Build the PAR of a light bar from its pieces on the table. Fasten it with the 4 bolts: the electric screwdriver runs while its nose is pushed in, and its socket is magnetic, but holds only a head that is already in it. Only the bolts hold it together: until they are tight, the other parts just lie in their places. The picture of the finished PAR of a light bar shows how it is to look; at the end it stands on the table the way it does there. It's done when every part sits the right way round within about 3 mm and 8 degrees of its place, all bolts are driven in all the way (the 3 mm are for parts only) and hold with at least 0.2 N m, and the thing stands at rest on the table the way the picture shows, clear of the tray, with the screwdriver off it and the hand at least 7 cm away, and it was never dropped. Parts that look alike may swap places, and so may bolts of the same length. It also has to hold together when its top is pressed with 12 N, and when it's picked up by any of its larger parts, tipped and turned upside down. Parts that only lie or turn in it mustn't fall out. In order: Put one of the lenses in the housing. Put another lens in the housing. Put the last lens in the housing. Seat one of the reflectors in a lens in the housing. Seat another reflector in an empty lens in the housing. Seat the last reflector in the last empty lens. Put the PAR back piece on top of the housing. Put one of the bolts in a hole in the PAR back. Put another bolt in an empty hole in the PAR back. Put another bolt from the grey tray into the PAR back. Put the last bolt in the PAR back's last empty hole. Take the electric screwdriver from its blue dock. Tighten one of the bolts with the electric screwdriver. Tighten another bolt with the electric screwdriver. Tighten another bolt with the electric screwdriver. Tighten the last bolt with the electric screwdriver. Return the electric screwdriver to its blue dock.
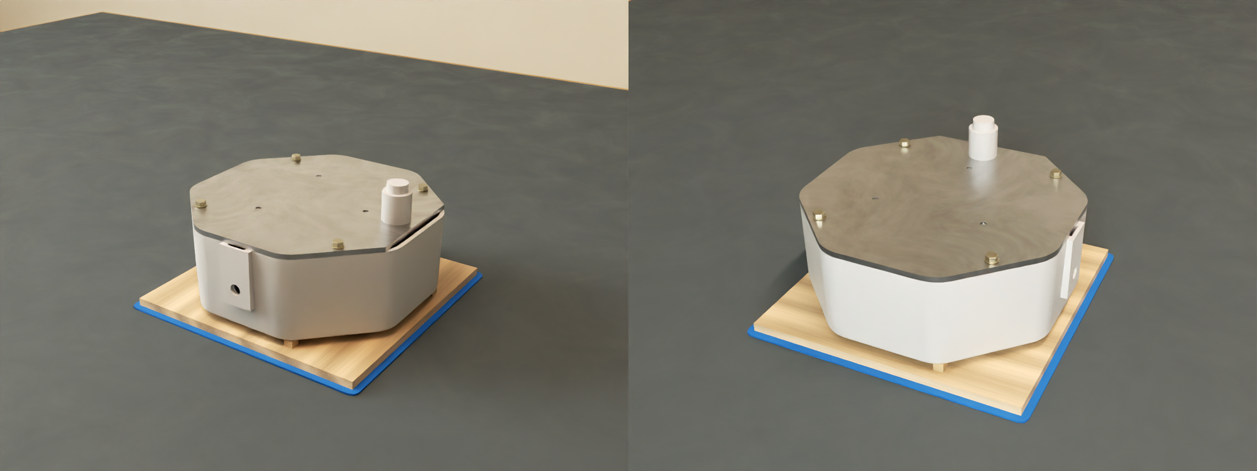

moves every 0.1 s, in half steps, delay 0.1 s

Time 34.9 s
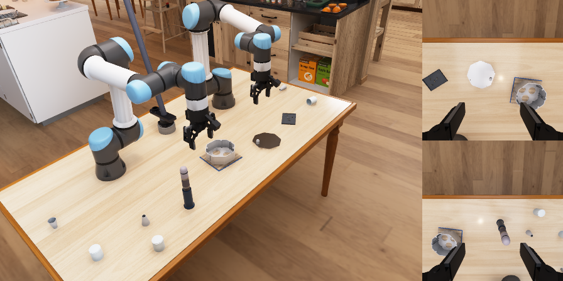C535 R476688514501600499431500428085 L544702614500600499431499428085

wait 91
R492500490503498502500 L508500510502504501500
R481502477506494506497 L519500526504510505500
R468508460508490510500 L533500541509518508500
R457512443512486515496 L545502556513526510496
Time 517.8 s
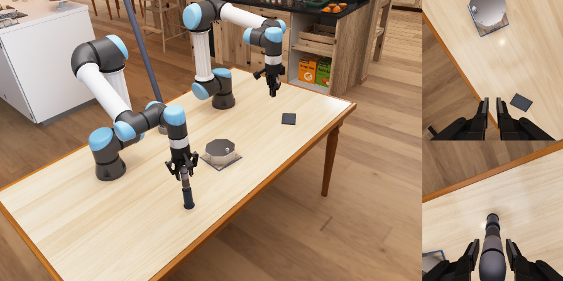C535 R455729518501600498410500456051 L558700624500600499472501596013

hold
R500498500
R500486500
R501472498
R501456498
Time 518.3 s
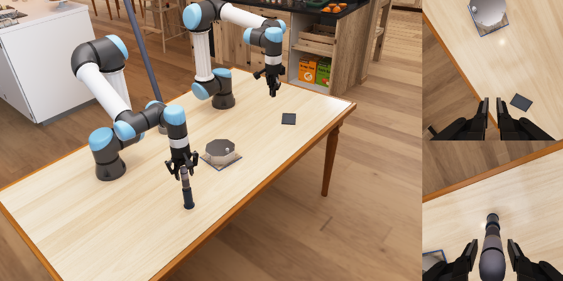C535 R455727518501600498410500456050 L558700624500600499472501596013

R500446500
R500448500
R500460500
R502478501
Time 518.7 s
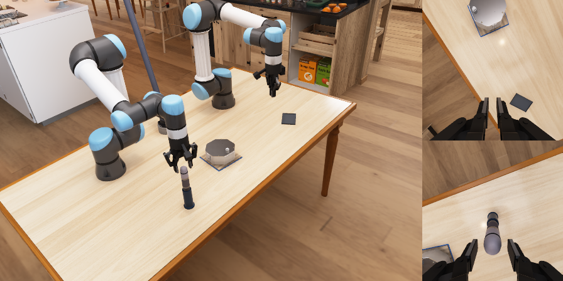C535 R455718518501600498410500456050 L558700624500600499472501596013

hold
R500502500
hold
hold
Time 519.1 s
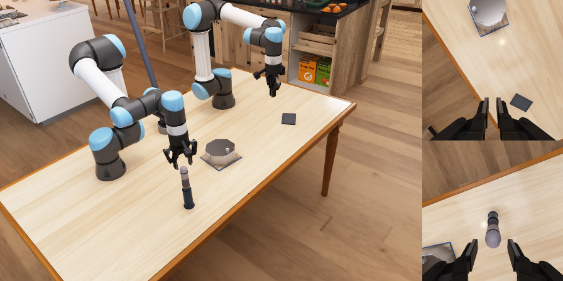C535 R455715518501600498410500456050 L558700624500600499472501596013

hold
hold
hold
hold
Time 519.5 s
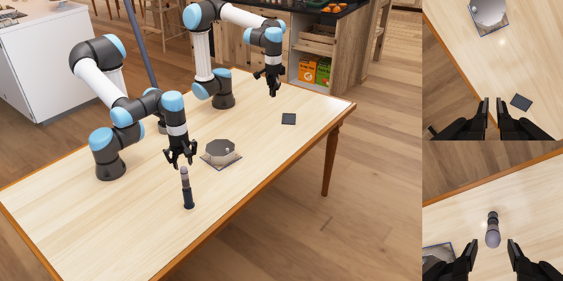C535 R455715518501600498410500456050 L558700624500600499472501596013

hold
hold
hold
hold
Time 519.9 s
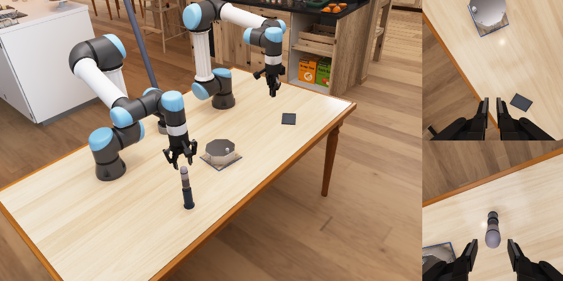C535 R455715518501600498410500456050 L558700624500600499472501596013

done
